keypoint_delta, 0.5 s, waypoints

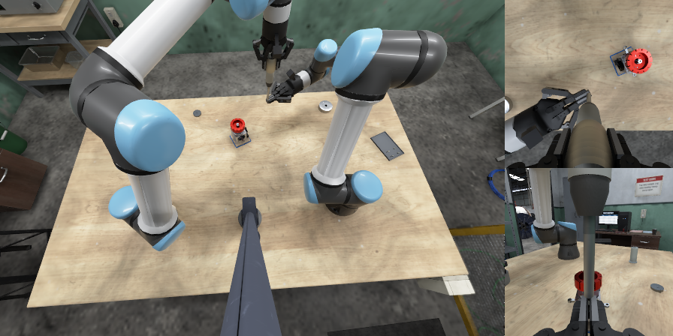R 87 653 612, -85 13 -51, -52 1 86, 1. L 68 467 603, 0 100 0, -100 0 -6, 37. Camera 839, 0 92 38, 100 0 0

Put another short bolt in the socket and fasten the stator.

R500500501506500487493500509 L500500500510499500491499499
